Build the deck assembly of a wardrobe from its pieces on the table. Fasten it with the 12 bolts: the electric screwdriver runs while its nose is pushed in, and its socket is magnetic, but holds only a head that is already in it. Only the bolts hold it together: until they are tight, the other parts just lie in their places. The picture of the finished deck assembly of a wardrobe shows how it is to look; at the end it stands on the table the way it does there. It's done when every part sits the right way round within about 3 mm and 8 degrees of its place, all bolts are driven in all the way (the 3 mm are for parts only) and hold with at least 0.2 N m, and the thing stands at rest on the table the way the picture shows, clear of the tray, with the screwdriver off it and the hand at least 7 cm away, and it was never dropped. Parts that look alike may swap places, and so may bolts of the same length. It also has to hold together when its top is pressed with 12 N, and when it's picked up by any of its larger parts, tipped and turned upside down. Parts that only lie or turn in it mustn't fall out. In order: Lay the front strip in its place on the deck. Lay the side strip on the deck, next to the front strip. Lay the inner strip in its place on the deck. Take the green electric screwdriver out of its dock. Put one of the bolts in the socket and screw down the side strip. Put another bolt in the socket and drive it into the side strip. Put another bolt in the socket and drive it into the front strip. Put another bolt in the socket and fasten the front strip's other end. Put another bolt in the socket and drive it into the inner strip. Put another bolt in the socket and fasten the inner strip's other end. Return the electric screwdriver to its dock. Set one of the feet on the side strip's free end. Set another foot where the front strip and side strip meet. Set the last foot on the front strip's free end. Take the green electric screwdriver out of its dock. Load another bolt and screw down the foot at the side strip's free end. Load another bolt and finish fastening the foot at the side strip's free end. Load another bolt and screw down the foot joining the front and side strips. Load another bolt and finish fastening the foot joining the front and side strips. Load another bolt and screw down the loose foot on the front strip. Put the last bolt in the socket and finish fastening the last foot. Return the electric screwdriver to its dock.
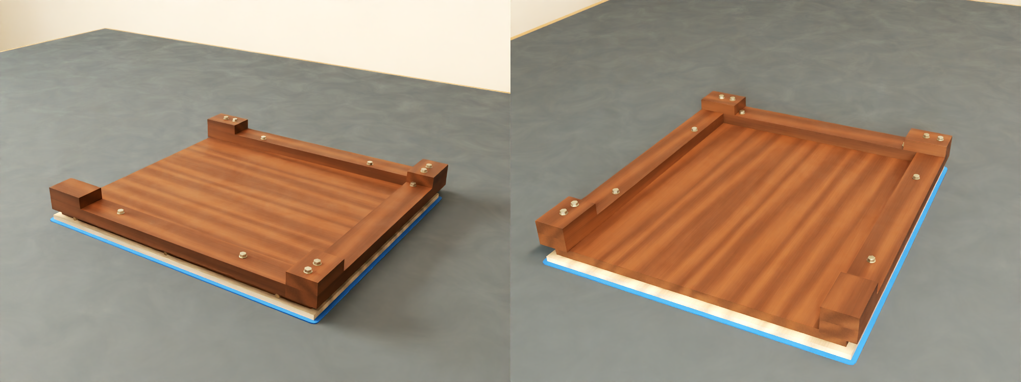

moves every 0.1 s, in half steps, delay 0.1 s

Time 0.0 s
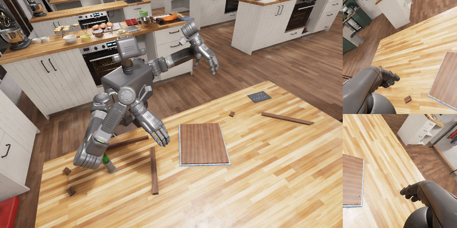C543 R473647368500600500583500444096t515488623i521606624m504606625r487607622l472604602e403646344 L536620459500600500417500556096t515512623i521394624m504394625r487393622l472396602e536621530

R499498502 L499498502
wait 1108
R497496501 L497496503
R497486503e493484501 L497486503
R497468503498500499500e485464504 L494468504498500499500
R496450505e479442508 L494450504
R496438505499500497500e477432511 L493440506499500497500
R497432503e476424513 L497434503
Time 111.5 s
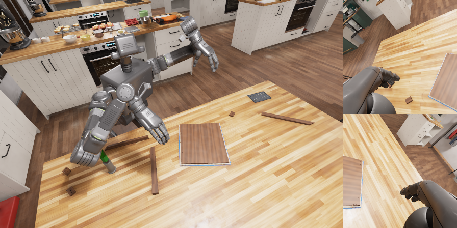C543 R473642368500600500583499444096t515488623i521606624m504606625r487607622l472604602e401640345 L535615459500600499417501556096t515512623i521394624m504394625r487393622l472396602e535616531

R500430500e478420514 L499430502
R500430500e480420515 L503430499
R500436500e483426514 L503436499
R500442500e485436513 L502444501e496458485
R500454500500500500500e489448510 L500456500499500502500
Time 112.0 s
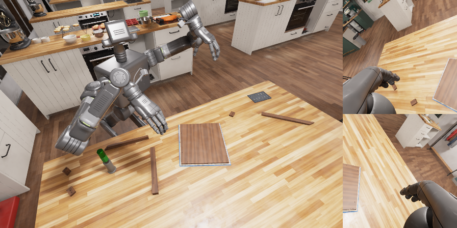C543 R472626369501600500583499444096t515488623i521606624m504606625r487607622l472604602e396622347 L535599459501600500417501556096t515512623i521394624m504394625r487393622l472396602e531601532

R502472501 L500472500
R502488501501500503500e496484505 L503488499
Le503502495
R499494502500500500500
hold
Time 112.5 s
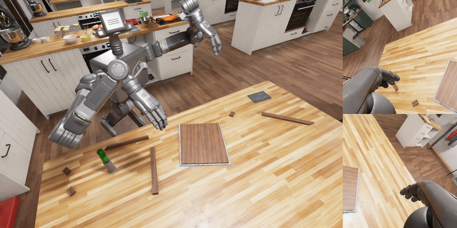C543 R473619368500600500583500444096t515488623i521606624m504606625r487607622l472604602e395614349 L536593459500600499417500556096t515512623i521394624m504394625r487393622l472396602e530596531

hold
hold
hold
hold
hold
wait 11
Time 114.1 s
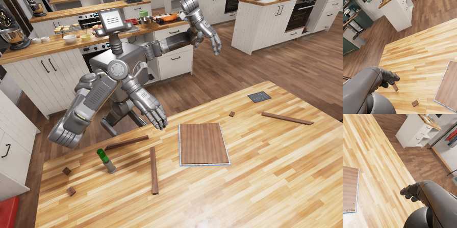C543 R473620368500600500583500444096t515488623i521606624m504606625r487607622l472604602e395614349 L536593459500600500417500556096t515512623i521394624m504394625r487393622l472396602e531597530

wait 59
B500502494
B500506483
L498498504 B499511468
B499515455
L499498506500500500500 B499519442
B500523433
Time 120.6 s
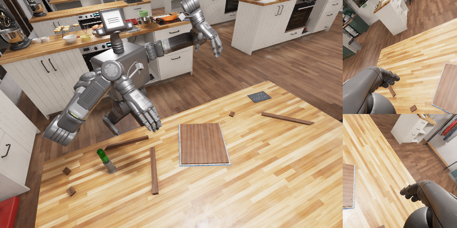C543 R465620367500600500578500438096t515488623i521606624m504606625r487607622l472604602e386614354 L536593452500600500422500563096t515512623i521394624m504394625r487393622l472396602e536597524

B499525426
L501500503 B499526422
B500525423
B500525426
B500523431
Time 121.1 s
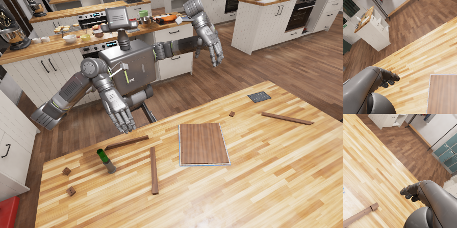C543 R442619368500600500559500419096t515488623i521606624m504606625r487607622l472604602e362614376 L532593433500600500441500581096t515512623i521394624m504394625r487393622l472396602e551597501

B499520439
B499516451
B499512464
B500507480
hold
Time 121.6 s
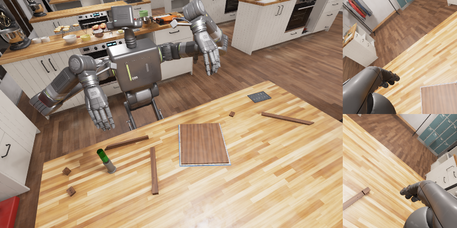C543 R425620373500600500542500409096t515488623i521606624m504606625r487607622l472604602e348614397 L526593418500600500459500591096t515512623i521394624m504394625r487393622l472396602e558597481

hold
hold
hold
hold
hold
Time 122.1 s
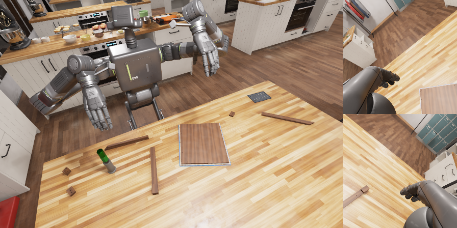C543 R423620373500600500541500409096t515488623i521606624m504606625r487607622l472604602e347614398 L525593417500600500460500592096t515512623i521394624m504394625r487393622l472396602e558597480

hold
hold
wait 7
Rr500499500
Ri501500500m501500500r500480501l501492504
Ri502500500m502500500r501448487l503463506
